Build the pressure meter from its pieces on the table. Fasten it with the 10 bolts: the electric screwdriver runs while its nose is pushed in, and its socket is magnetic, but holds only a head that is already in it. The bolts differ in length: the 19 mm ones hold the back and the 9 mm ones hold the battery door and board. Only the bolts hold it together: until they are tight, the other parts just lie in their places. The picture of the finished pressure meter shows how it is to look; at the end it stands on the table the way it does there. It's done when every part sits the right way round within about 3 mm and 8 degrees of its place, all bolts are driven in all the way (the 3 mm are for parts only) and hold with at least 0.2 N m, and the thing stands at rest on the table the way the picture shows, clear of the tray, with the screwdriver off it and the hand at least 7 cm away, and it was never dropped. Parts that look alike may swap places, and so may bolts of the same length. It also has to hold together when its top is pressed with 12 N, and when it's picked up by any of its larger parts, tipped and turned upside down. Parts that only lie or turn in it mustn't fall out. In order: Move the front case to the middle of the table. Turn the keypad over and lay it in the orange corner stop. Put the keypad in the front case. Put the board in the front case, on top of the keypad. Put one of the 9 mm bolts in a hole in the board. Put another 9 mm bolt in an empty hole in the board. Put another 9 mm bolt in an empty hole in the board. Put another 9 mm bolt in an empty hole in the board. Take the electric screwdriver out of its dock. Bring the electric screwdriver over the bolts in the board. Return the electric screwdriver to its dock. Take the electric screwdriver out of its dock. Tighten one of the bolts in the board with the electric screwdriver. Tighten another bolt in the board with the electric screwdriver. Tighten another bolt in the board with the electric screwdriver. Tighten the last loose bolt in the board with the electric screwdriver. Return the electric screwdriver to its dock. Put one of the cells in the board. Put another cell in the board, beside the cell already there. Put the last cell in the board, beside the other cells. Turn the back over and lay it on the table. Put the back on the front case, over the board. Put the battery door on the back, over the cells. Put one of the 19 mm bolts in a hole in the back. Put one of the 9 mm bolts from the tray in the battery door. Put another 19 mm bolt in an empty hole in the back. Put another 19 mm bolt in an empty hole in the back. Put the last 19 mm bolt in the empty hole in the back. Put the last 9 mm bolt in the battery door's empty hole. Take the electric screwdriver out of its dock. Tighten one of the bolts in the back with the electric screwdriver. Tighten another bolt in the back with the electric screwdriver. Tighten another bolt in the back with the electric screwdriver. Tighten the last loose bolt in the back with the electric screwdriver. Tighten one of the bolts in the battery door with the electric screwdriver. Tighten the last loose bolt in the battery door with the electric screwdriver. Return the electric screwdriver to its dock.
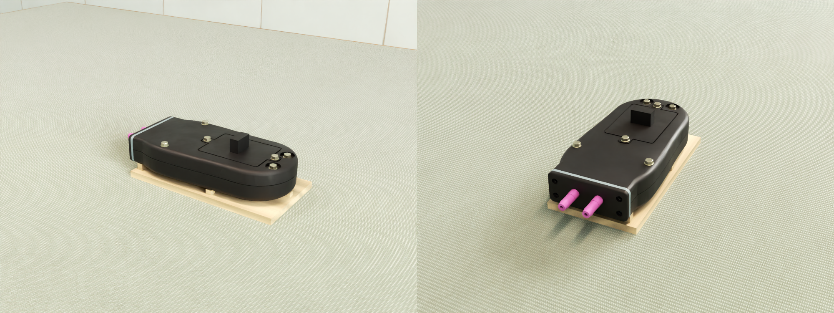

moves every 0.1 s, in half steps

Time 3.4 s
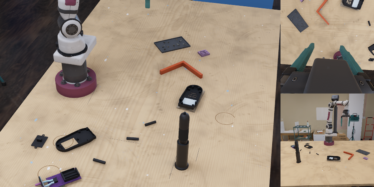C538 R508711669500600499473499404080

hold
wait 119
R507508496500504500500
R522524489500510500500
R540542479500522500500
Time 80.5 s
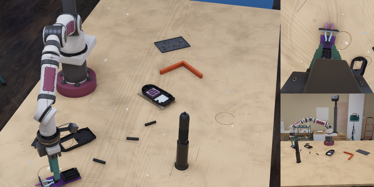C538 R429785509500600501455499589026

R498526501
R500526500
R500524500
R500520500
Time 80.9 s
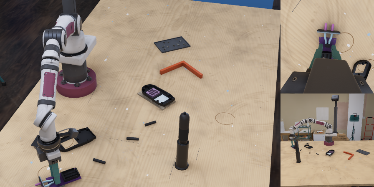C538 R428790509501600501455500589026

R500512500
R500506500500500500474
hold
hold
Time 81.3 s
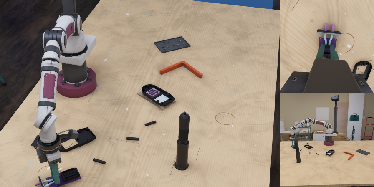C538 R428791509500600501455500590016

hold
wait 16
R502496499
R503476501498496501500
R508456512500492500500
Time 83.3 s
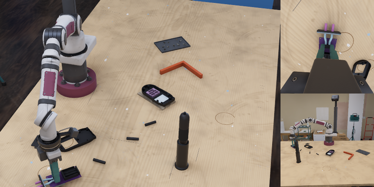C538 R429788510500600499454501589015

R530450537500484500500
R552458561502476499500
R562468577502470499500
R563474583502468499500
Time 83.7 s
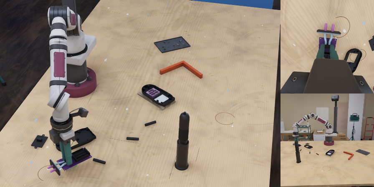C538 R439780523500600499439501579015

R566478586502464499500
R569480587504462501500
R571482587504458501500
R572484584504456499500
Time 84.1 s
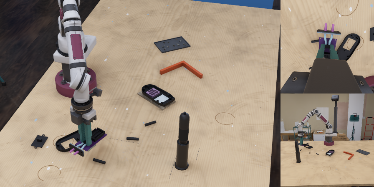C538 R453776540500600499419500558015

R575486579504454499500
R577488579504454499500
R575490581502452499500
R577492585502452499500
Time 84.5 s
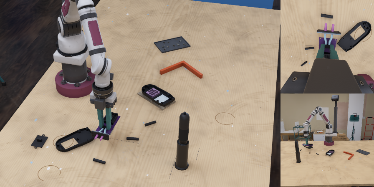C538 R469773557499600499404500528015

R575494586504452499500
R570496583504452499500
R568498584503450497500
R568502586501450497500
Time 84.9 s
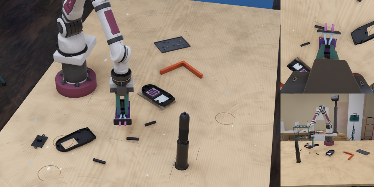C538 R483773574499600499400499493015

R570504585502452499500
R570506585504456499500
R568506586504456499500
R566506586504458499500
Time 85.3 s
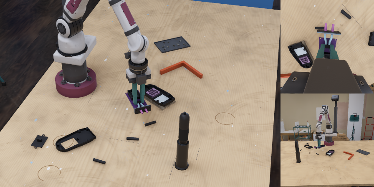C538 R497774592499600499408499462015

R568506586504460499500
R570506583503464497500
R569506579501468497500
R564508572501472497500
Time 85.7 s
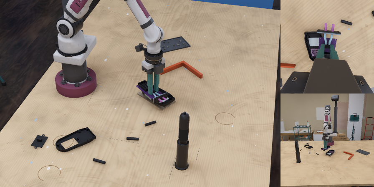C538 R511775608499600499420499440015

R554516561504476499500
R541524546504482499500
R522532525501490497500
R509532510
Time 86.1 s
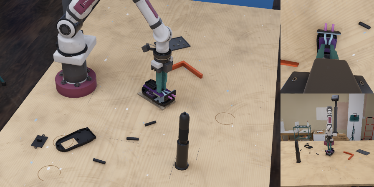C538 R518781616500600500427500432015

R503518501500498500500
R500506500
hold
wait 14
R502502499
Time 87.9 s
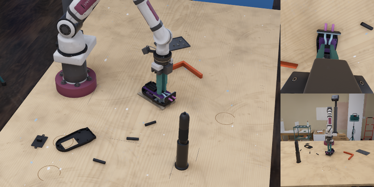C538 R518782616499600500427499432015

R502508499
R502510499
R500510500
R500506500
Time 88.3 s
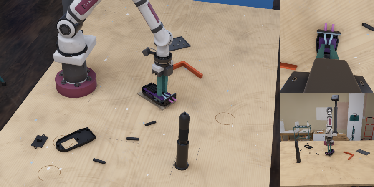C538 R518784616499600500427499432015

R500504500
hold
R503502501502500499500
hold
hold
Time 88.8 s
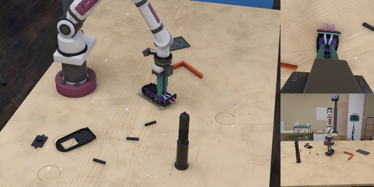C538 R518785616499600501427500432015

hold
R498502501
hold
R499502503
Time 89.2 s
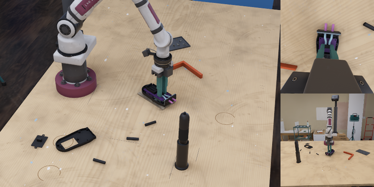C538 R518785616499600501427500432015

R499502503
R498504501
R498506501
R498506501
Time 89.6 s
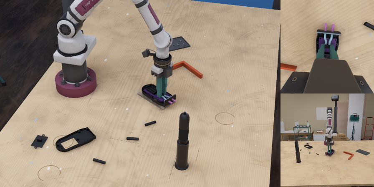C538 R518786617500600501427500432015

R498504501
R500502500
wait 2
R500502500
R500504500
R500508500
R500510500
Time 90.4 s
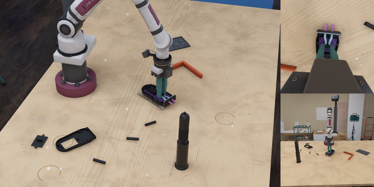C538 R518787616499600500427500432015

R500510500
R500510500
hold
hold
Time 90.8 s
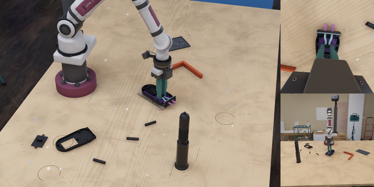C538 R518788617499600501427500432015

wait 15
R500500500
R502500499499500498515
R502500499499500498509
hold
hold
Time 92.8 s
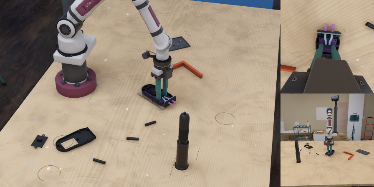C538 R518788616500600501427501432024

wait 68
R500498500
R500482500
R501460502
R506450527501504502500
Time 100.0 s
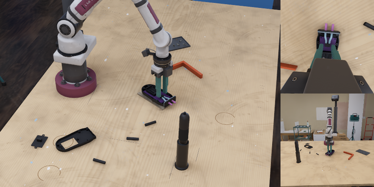C538 R518784617500600501427501432024

R515452562501506502500
R519462588500508500500
R519470601500510500485
R518474605501512502500
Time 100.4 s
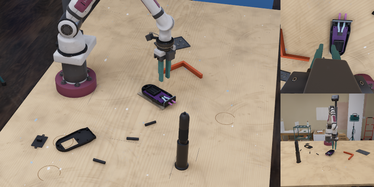C538 R522775633500600500423500436024

R519474609503512501500
R520480611502512499500
R520486613504512499500
R522490612504514499500
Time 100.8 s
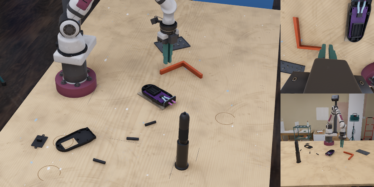C538 R526771655500600499418499443009

R524492610502514499500
R523492608502514499500
R521494609504512501500
R520498611504512501500
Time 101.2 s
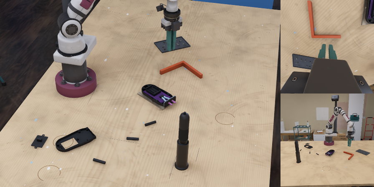C538 R530769678499600499413499451009

R522504611504512499500
R523508608502512499500
R524512604502510499500
R521514594504508499500
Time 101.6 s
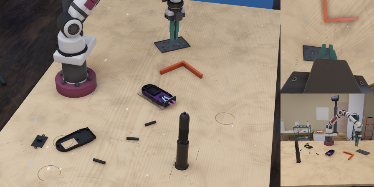C538 R535770700499600499409498459009

R518514585503506497500
R513512569501504497500
R510508553502504499500
R506506534
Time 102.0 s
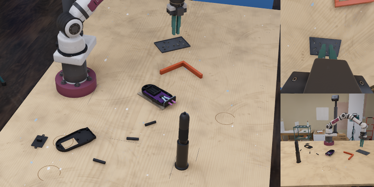C538 R538772714499600499407499463009

hold
hold
hold
hold
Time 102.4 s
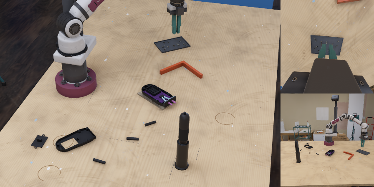C538 R538773716500600500407500463009

hold
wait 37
R506502506499490498522
R520506517498472492500
R528510523496456489500
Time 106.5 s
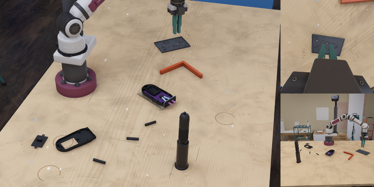C538 R540773718502600499411501455016

R525512521494446487500
R523512520494442487500
R521512521496442487500
R521512521495442485500
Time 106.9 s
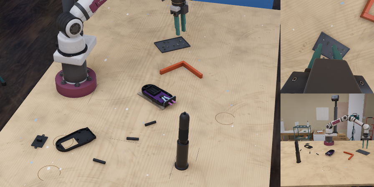C538 R545776722511599498436506423031

R522514523495442485500
R520514523496444487500
R519514521496444487500
R521514521495442485500
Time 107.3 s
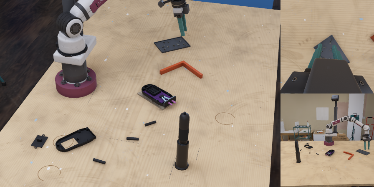C538 R549779726521598501474507404031

R521514521493442485500
R521514521494444487500
R521518521496444487500
R520524517496448487500
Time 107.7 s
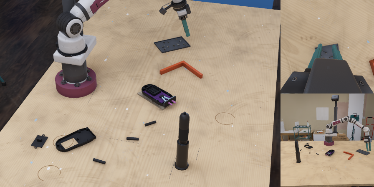C538 R553783730529596508516503401031

R514530512496458489500
R507528508498472494500
R503516503
hold
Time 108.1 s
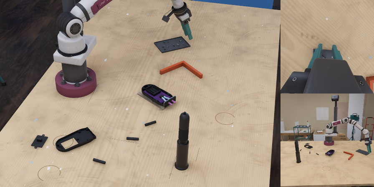C538 R555788732531594512538500407031

hold
hold
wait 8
R500506500499500498500
R498516501
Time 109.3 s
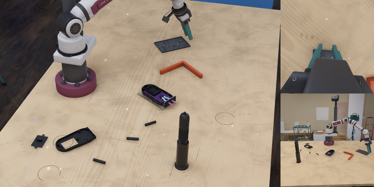C538 R555789732532594512537500407031

R498524501499500498500
R500524500
R497518499
R495508497
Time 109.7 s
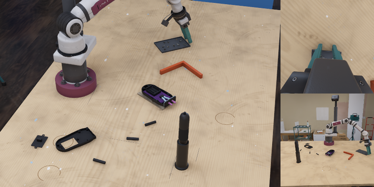C538 R555793732532594512537499407031

R491502497
R488500495
R484500495
R479500492
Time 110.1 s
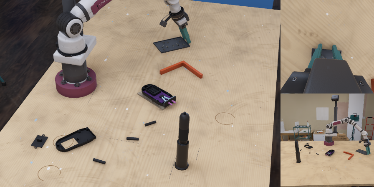C538 R553793731533593513537499407031

R474502489
R473504487
R474506489
R478506490
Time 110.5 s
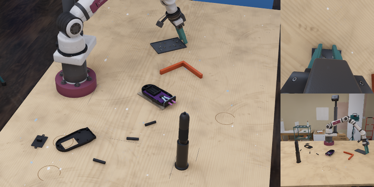C538 R549792730533593513537499407031

R484504495
R493502498
R498496501
R500488500
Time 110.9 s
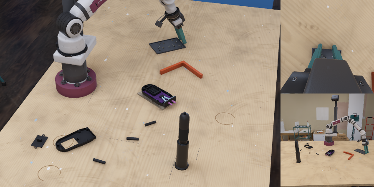C538 R548792729533594512537499407031

R500480500
R502478499
R502484499
R500492500
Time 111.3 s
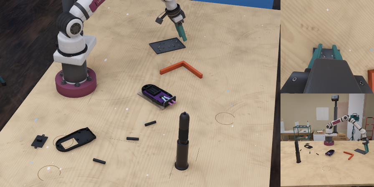C538 R548788729532594512537499407031

hold
hold
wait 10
R500498500500500500479
R497488497501512504500
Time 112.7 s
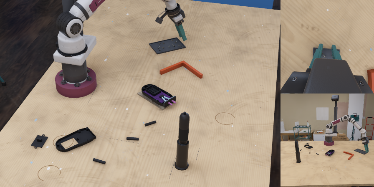C538 R548787729532594512537499407020

R493474490502528508500
R488470483503544510500
R483476478505552511500
R480480477506556513500
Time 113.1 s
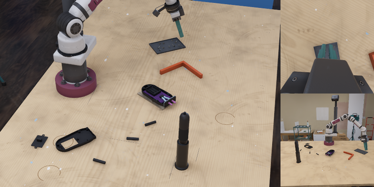C538 R545782726528596506505504400010

R479482479505556515500
R481484481505556515500
R483488480504558513500
R483488480504558513500
